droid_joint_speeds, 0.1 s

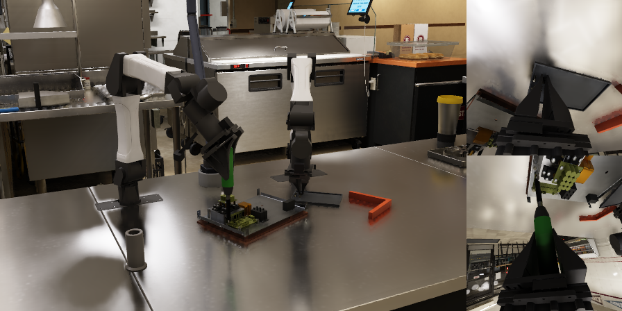R joints 23 1 100 42 74 -20, 402 -116 921, 42 48 -77, -75 66 1, 30. L joints 30 0 130 51 90 -7, 238 203 775, 0 0 -100, 60 80 0, 7. Camera 1538 -589 1307, -89 38 -26, 40 92 -2

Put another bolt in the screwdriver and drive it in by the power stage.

[0.00, -0.02, 0.07, -0.06, 0.01, 0.00, 0.73, 0.00, 0.00, 0.00, 0.00, 0.00, 0.00, 1.00]
